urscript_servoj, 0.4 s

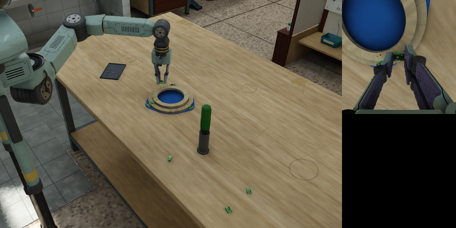R joints -42 103 92 88 76 89 90, 785 -30 74, -1 0 -100, -70 72 1, 19. Torso joints 581. Base. Camera -6 -1103 927, 48 62 -62, 79 -62 0
servoj([-0.7245, 1.8007, 1.6039, 1.5309, 1.3311, 1.5534, 1.5700])
rq_move(214)
set_torso([0.581])
set_base([0.000, 0.000, 0.0000])

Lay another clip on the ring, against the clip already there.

servoj([-0.5957, 1.7814, 1.6331, 1.3311, 1.3540, 1.5579, 1.6092])
rq_move(230)
